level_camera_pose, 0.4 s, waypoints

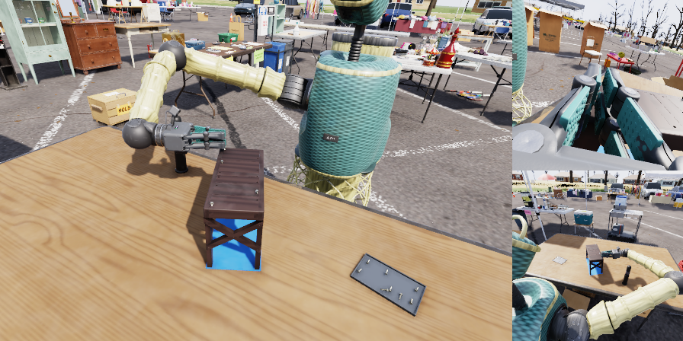R -87 339 708, 100 -2 -7, -6 7 -100, 6. Base. Camera 564, 3 53 85, 100 -5 0
R478585427600498493494507400006 B500500500

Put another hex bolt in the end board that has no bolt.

R478586427600498494494507400005
